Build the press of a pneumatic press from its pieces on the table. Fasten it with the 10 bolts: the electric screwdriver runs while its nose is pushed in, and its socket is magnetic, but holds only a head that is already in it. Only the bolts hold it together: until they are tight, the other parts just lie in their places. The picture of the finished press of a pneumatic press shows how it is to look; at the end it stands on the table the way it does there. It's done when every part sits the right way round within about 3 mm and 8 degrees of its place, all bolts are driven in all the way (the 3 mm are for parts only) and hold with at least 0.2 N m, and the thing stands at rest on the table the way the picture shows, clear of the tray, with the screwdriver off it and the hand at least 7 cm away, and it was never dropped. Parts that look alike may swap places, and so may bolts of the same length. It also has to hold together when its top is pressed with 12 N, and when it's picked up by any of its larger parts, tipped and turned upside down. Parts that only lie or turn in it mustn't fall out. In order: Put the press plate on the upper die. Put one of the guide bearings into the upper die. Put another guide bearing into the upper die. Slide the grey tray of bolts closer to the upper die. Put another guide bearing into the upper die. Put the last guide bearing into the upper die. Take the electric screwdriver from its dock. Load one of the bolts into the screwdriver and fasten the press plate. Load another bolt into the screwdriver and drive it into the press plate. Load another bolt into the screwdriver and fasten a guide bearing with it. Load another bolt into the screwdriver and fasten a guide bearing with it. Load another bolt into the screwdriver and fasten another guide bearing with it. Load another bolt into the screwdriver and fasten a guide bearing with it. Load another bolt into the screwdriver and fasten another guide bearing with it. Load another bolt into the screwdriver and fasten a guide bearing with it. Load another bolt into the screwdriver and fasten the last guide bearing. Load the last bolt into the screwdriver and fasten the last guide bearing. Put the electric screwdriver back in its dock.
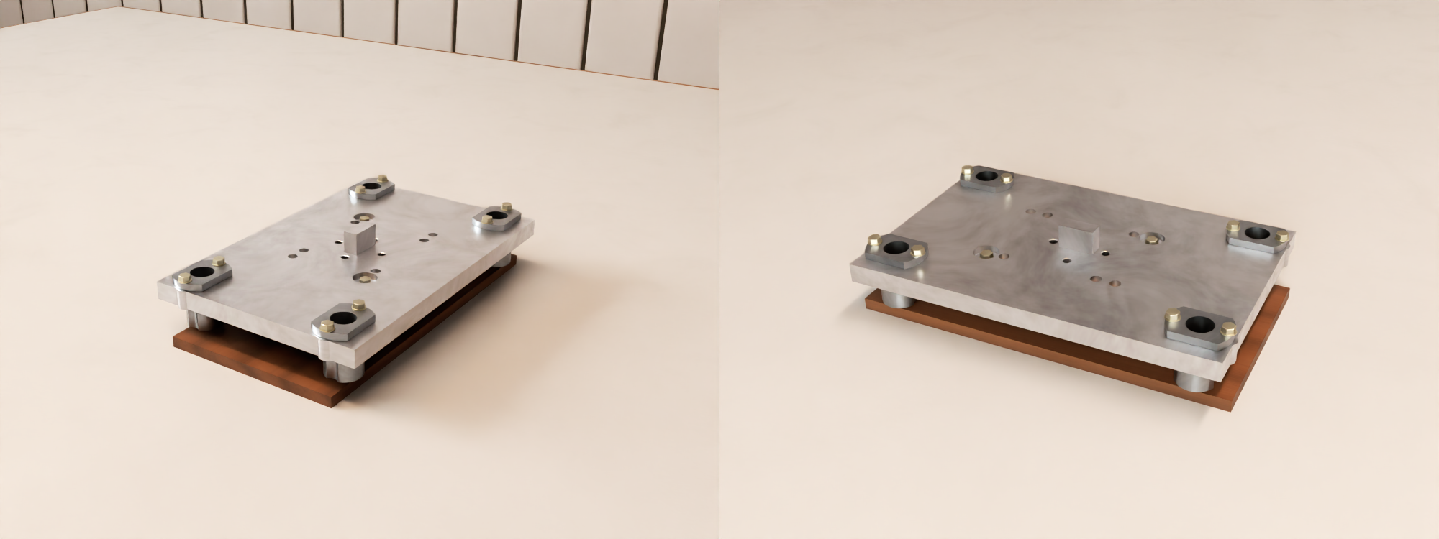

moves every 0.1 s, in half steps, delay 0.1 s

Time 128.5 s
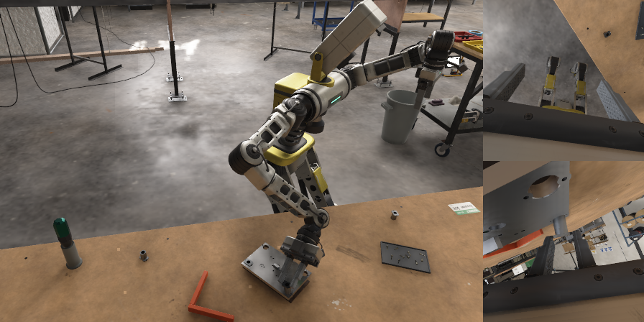C535 R538716413454546424578480440029e508648473 L663634547501600500439500421110e680611609

R503502497510500512500
R503502497510500512500
R503502497509500511500
R503502497508500509500
R502502499
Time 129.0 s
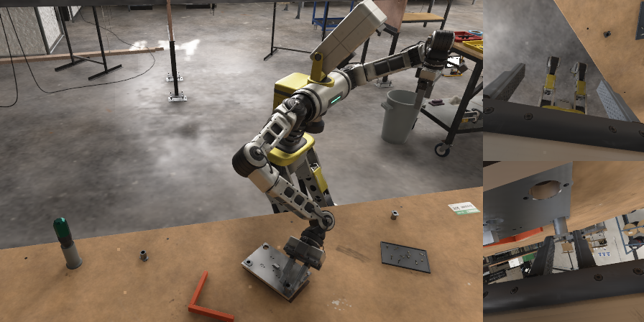C535 R538716412449547429579494439029e511650471 L663634547501600500439500421110e680611609

hold
R500500500500500500500
hold
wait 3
R502502499503500503500
R503506497504500505500
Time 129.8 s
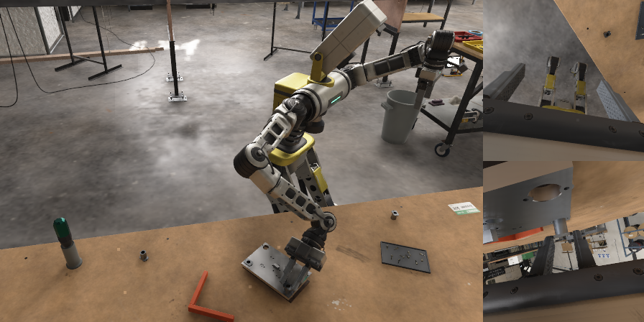C535 R539716412448548429579496439029e511650471 L663634547501600500439500421110e680611609

R502512499504500505500
R502516499
R500516500
R500514500
R500510500
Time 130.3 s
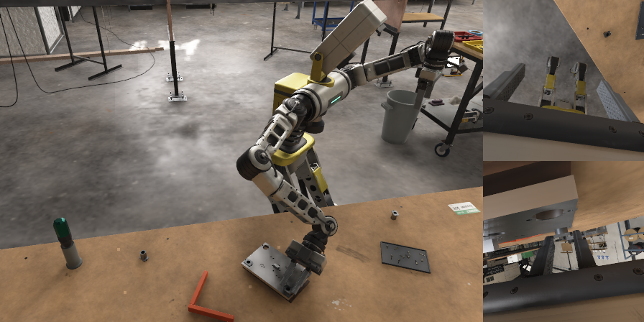C535 R539720412447548430579499439029e514651470 L663634547501600500439500421110e680611609

hold
hold
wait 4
R500500500500500500514
R500500500500500500511
hold
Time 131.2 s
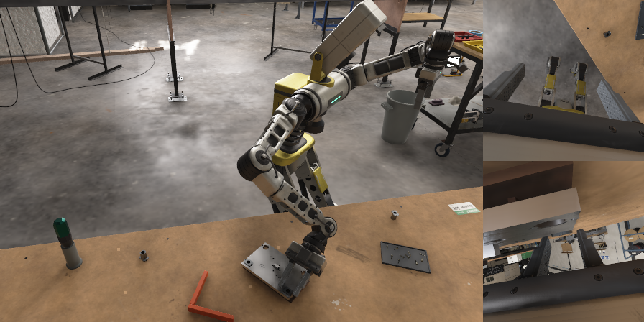C535 R539721412447548430579499439042e514651470 L663634547501600500439500421110e680611609

hold
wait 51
R501494502
R505478506
R511466509500502497505
R519464513500502494500
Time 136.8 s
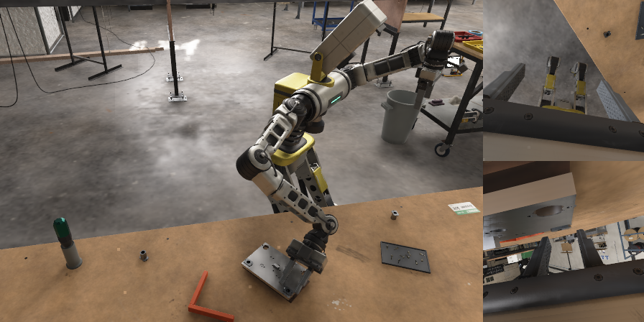C535 R540717413447548431579499438042e512650471 L663634547501600500439500421110e680611609

R527466516502504490507
R542472522504508486500
R560480527506512479511
R581490533507518471500
R592496537507520465511
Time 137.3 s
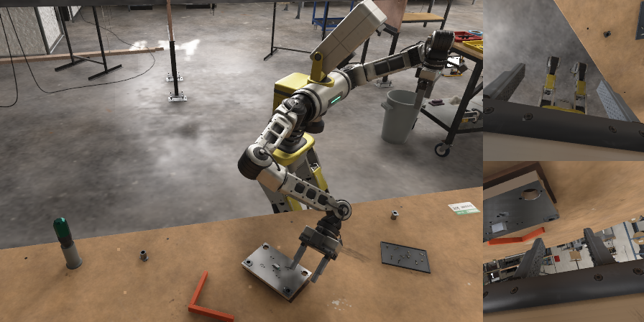C535 R554710420450560437572488431060e516650469 L663634547501600500439500421110e680611609

R596500539507522462500e551500480
R596500539510524462511
R596498539511524464500
R598498540511524464511
R598498540511526467500
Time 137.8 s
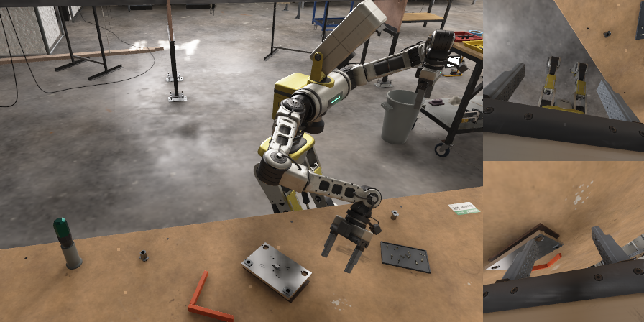C535 R577710429460578452551475418093e528650465 L663634547501600500439500421110e680612609

R599498539512528468510
R599500539514528470500
R598500540514528470505
R598498540517528470500
R600496540518530472500
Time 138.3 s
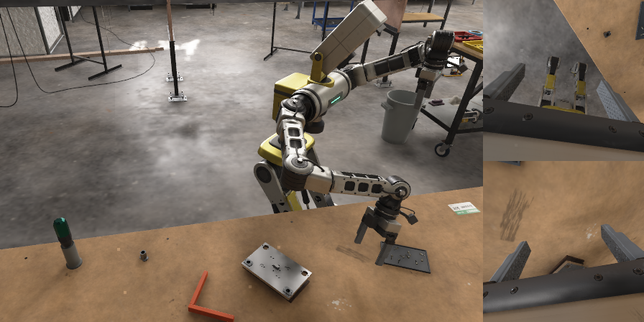C535 R606709441477593473517476404108e548654463 L663634547501600500439500421110e680612609

R599496539518532474500e565504505
R596498539516530476500
R589496537517528477500
R580496532516526481500
R563496525513520484500
